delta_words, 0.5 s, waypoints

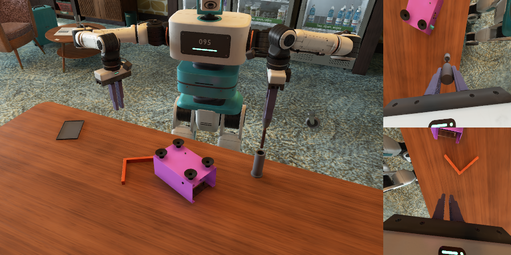R -290 622 1008, 0 100 0, -69 0 -72, 13. L 263 542 842, 0 100 0, 16 0 99, 32. Base. Camera 837, 0 59 81, 100 0 0

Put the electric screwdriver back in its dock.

R right 0 L left 2 down 59 close 10 B500500500
